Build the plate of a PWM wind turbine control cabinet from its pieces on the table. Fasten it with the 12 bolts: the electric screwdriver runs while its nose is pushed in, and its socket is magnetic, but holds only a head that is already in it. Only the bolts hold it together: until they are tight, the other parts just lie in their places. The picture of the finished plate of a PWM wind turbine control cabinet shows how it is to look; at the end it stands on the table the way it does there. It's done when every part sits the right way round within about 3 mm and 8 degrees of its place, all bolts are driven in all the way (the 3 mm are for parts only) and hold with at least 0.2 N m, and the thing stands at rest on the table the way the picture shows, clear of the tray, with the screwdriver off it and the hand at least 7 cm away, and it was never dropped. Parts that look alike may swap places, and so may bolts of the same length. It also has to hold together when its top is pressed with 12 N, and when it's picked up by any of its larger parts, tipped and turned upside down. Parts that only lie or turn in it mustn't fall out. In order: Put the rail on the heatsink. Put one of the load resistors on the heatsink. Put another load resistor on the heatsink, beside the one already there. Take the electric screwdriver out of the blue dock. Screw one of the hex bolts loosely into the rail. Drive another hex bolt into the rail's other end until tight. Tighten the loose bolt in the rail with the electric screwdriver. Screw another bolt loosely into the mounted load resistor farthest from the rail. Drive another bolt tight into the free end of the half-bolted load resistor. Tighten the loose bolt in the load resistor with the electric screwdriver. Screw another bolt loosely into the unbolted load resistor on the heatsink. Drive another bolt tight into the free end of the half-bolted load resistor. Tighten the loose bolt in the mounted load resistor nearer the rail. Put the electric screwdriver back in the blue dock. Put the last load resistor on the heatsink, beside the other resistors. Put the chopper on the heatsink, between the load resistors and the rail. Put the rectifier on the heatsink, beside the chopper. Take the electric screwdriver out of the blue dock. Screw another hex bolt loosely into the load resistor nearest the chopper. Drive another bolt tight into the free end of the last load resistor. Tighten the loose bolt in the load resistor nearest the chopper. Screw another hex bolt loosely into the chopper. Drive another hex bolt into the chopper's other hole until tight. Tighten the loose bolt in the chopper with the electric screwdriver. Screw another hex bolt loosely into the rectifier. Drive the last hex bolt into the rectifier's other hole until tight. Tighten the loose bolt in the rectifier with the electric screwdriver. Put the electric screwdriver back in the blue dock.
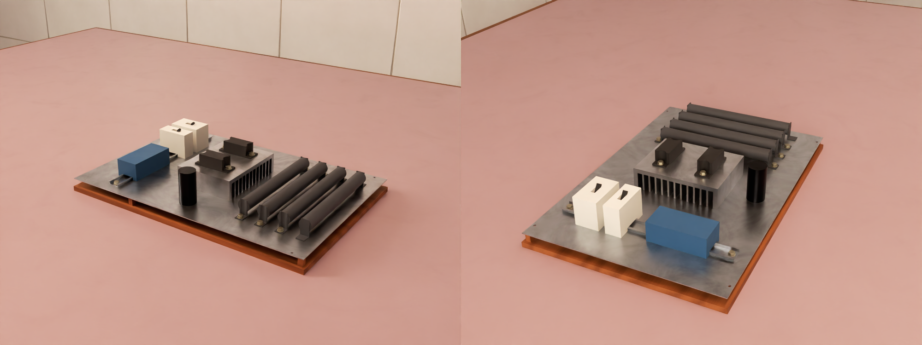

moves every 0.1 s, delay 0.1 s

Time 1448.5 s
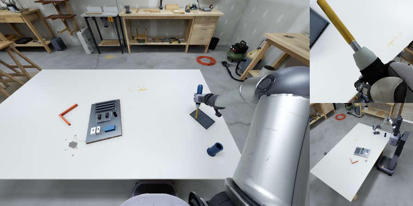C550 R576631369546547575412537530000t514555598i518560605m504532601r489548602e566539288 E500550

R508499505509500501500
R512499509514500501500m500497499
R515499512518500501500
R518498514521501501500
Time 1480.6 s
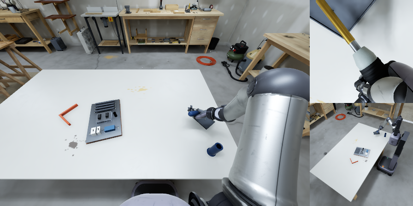C550 R559633352451509587467590472000t514556598i518560604m504532601r490544601e564541291 E500550

R508495507487521507500
R508495507487521508500t501511494
R508495507488520509500r499501500
R508496507490520510500t502511493i499493499
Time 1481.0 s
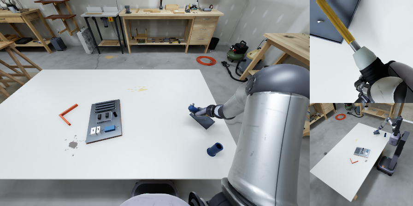C550 R563632355471519594453583469000t514555598i518560604m504532601r491544601e561539290 E500550

R509496507491520511500t502514491
R509497508492520512500r500499500
R508496508493520513500t501511493i499492498
R508496508494520514500t501510494i499491498
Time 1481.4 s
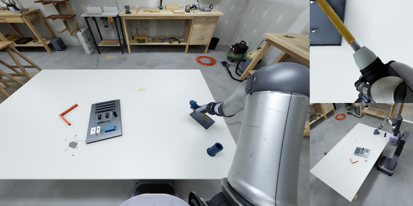C550 R566632357489526596437573473000t514556598i517561605m504532601r490544601e560538290 E500550

R509496508494520514500r500501500
R509496508494520514500
R508496508494520514500t502511493
R508496508494520514500i500492498r500498499
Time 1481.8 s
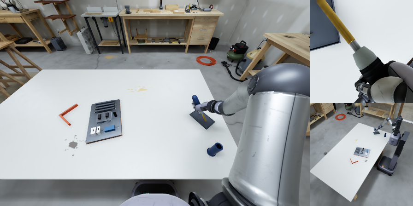C550 R570631360506532594422561484000t514555598i517560604m504532601r490545601e562539290 E500550

R508495508494520513500e506500497
R508495508494520513500
R508496507495519512500
R507496506496516511500t501510494r500501501
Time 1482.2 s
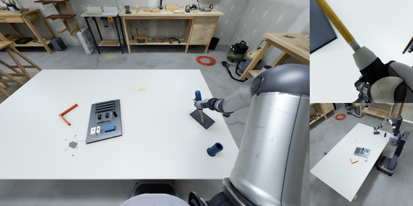C550 R573631363521540589412548499000t514556598i517560604m504532601r490543600e563539289 E500550

R505497504497512508500
R502497502498507505500
Rr500501500
hold
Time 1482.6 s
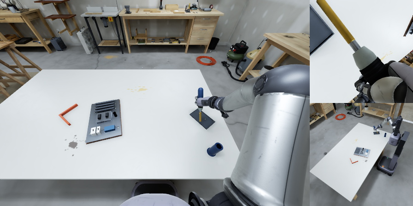C550 R576630365529546584409539511000t514555598i517560604m504532601r490544601e564539289 E500550

hold
Rr500499500
Rr501498499
R499498499499500501500
Rr501500500
hold
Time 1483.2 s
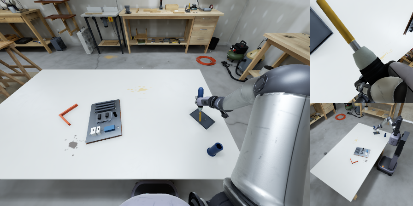C550 R576630365530547583408538512000t514555598i517560604m504532601r490543600e564539289 E500550

Rt502511493r499501501
Rr499500500
hold
Rt501510494m500497499
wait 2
Rm500497498r500501500
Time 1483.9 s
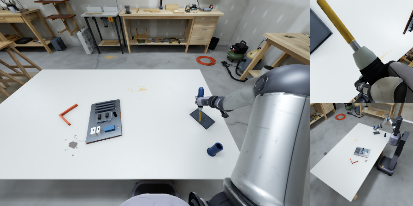C550 R576630365530547583408538512000t514555598i518560604m504532602r490544600e564539289 E500550

Rt502511493
hold
Rr500499500
Rt501510494
hold
hold
Rr500501501
hold
hold
Rr500501500
Ri499493499
Rr500501500
Rr500499500
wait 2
Rr500501500
Ri500492498r500502500
hold
Rr500499500
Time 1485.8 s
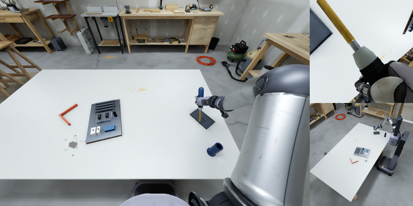C550 R576630365530547583408538512000t514555598i517560604m504532601r490546601e564539289 E500550

R499499499500501500500r500497499
R499498499500502500500i499493499
R499498501500505500500r500501500
R499498505500510500500t502511493
R499498509500516500500
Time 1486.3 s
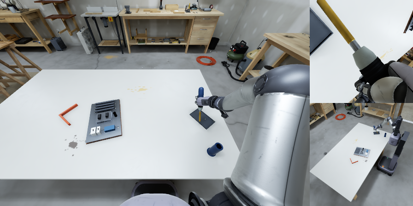C550 R576630365531547582408538514000t514555598i517560605m504532601r490544601e564538289 E500550

R499499511500520500500r500499500
R499499510500520500500t501510494i500492498r500498499
R498499508499517500500
R498499505499512500500r501500500
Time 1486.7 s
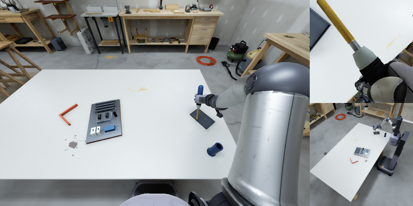C550 R577630368546547575413537531000t514556598i517560605m504532601r490544601e559538290 E500550

R498499503
Rr500499500
hold
R499498499500501500500r500499500
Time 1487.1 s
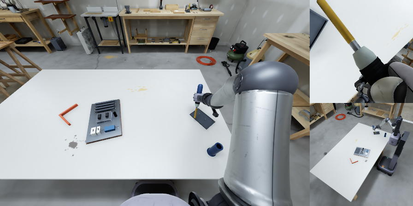C550 R577631370554547570416538539000t514555598i517560604m504532601r490544601e555539292 E500550

Rr500502501
hold
hold
hold
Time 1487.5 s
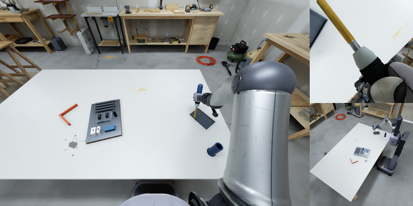C550 R577630370555547569417538540000t514555598i517560604m504532601r490545601e554539292 E500550

Rr500499500
hold
hold
Rr500501500
Rr500502500
hold
Rr500499499
Rr500497499
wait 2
Rr500501500
R499498499501500500500r500502501
R501499500503500500500
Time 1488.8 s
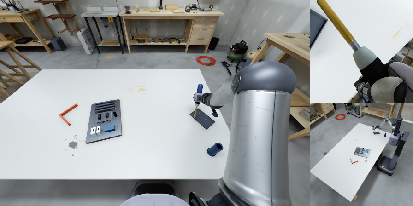C550 R577630370555547569417538540000t514555598i517560604m504532601r490543600e554539292 E500550

R504499502506500500500r500499500
R509499506510500500500r500499500
R514498509515500499500
R518498511519500499500t502511493r500501500
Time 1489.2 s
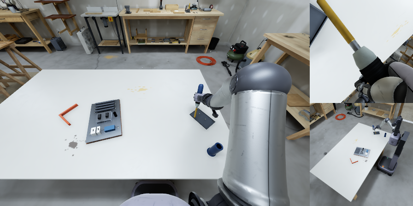C550 R578631371555543572417536542000t514555598i517560604m504532601r490544601e554540293 E500550

R520497512522499499500r500502500
R521498513523499499500
R522498514523500498500t501510494r500499500
R519499511520500498500r500498499
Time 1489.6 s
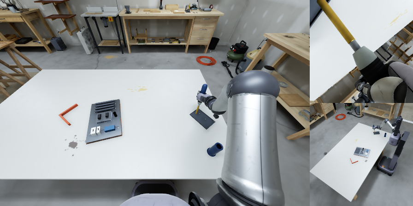C550 R584630375554526580416526548000t514556598i517560604m504532601r490546601e557548297 E500550

R515499508516500499500
R510498505511500499500
hold
hold
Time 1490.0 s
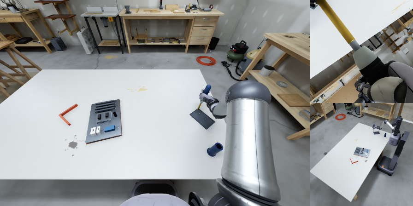C550 R590630379555509583417518553000t514555598i517560604m504532601r490544600e562556299 E500550

hold
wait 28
R499499499
hold
R499500499
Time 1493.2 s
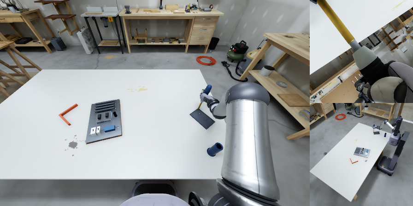C550 R591630379555507583417517553000t514555598i517560604m504532601r490544600e562557299 E500550

R500501499
R500501499
R499501499
Rt502511493
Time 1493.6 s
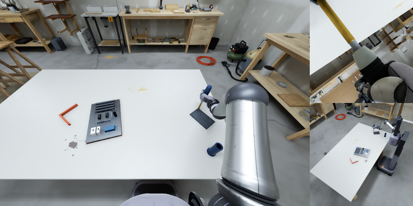C550 R591630379555507583417517553000t514555598i517560604m504532601r490544600e562558299 E500550

R499500499
R499500498
R499500497t501510494
R499500494
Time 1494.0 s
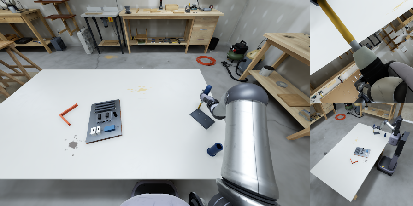C550 R591631380555507583417517553000t514556598i517560604m504532601r490544600e562558299 E500550

R499499491
R499499490500498500500
R498499490500495500500t502511493
R497499493500490500500
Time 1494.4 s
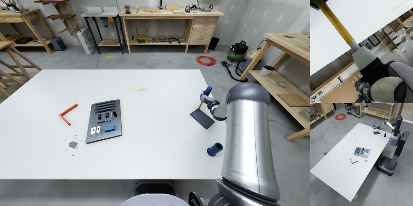C550 R591631377554507584416517552000t514555598i517560604m504531601r490544600e563557299 E500550

R496499497500485500500
R495500501500480500500t501510494
R494500502500478500500
R493500502500476500500
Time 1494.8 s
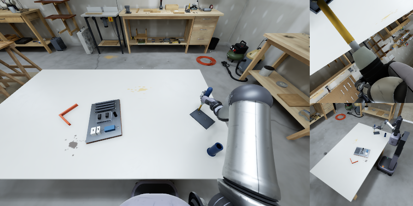C550 R589631377539507592409516538000t514556598i517560604m504531601r490544600e565558299 E500550

R493500502500476500500
R493499501500476500500t502511493
R493499501500476500500
R493500500500479500500
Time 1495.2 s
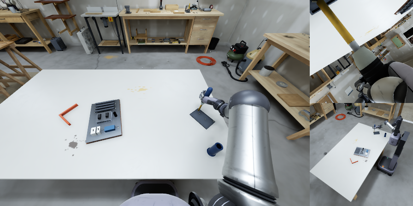C550 R586631378514507599402516513000t514556598i517560604m504531601r490544600e568564299 E500550

R494500500500484500500t501510494
R495500499500489500500
R497499499
R499498499
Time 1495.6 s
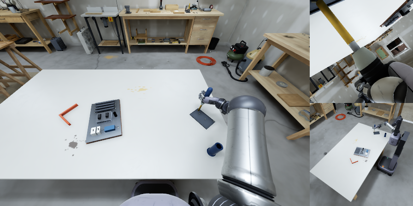C550 R584631378497507600401516496000t514555598i517560604m504531601r490544600e570569299 E500550

R499496499t502511493
R499495499
hold
Rt501510494
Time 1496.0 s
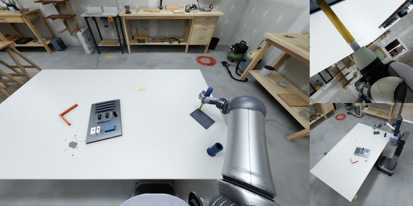C550 R584630378495507600401516494000t514556598i517560604m504531601r490544600e570570299 E500550

hold
hold
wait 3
R499497499
R500497499500501499500
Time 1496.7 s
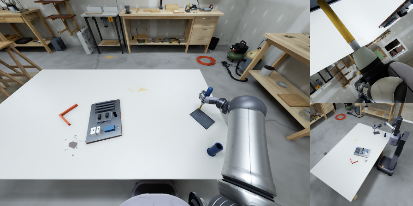C550 R584630378495507600401516494000t514556598i517560604m504531601r490544600e570569299 E500550

R500497499500503499500
R501497499500507500500
R503498498499513500500
R504498498499518500500e497480497
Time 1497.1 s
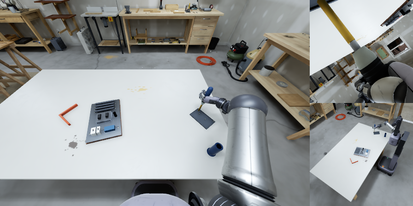C550 R585629378500506600401516499000t514556598i517560604m504531601r490544600e570568299 E500550

R505497497499522500500
R505498496499523500500
R505498495499524500500
R504498495499524500500
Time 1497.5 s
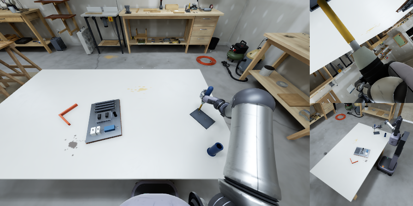C550 R587629378523507597404516522000t514556598i517560604m504531601r490544600e568561298 E500550

R504499495499524500500
R504499494499522500500
R503499494499518500500
R501499495499513500500
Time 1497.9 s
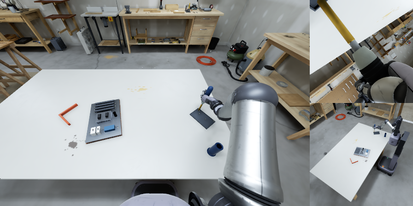C550 R590629376547507588412516545000t514556598i517560604m504531601r490544600e565556297 E500550

R500499497
R500499498500504500500
R500501499
R499502499t502511493
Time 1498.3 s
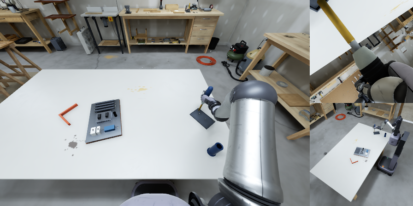C550 R591629375555507583417517553000t514556598i517560604m504531601r490544600e564554297 E500550

R499502499
R499501499500499500500
R498501500500497500500
R497501500500493500500t501510494
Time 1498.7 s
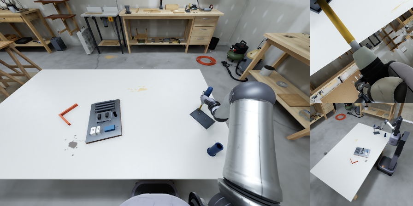C550 R591630375554507584417517553000t514556598i517560604m504531601r490544600e564555298 E500550

R496500502500487500500
R495499503500482500500
R495499503500478500500
R494499502500476500500
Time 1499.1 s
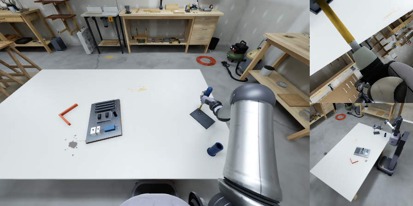C550 R589630377542507590410517541000t514556598i517560604m504531601r490544600e565557298 E500550

R493499502500476500500t502511493
R493499501500476500500
R492499501500476500500
R493499501500477500500t502510494
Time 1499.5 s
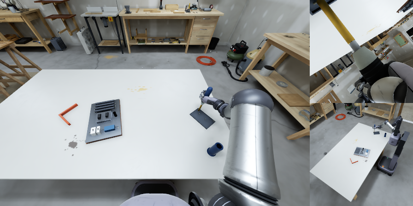C550 R587630378517507598403516516000t514556598i517560604m504531601r490544600e568562298 E500550

R494500500500481500500
R495500499500487500500
R497499499500493500500
hold
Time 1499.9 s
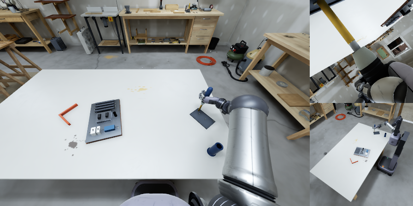C550 R584630378498507600401516496000t514556598i517560604m504531601r490544600e570568299 E500550

R499497500
R499495500
hold
R499495499
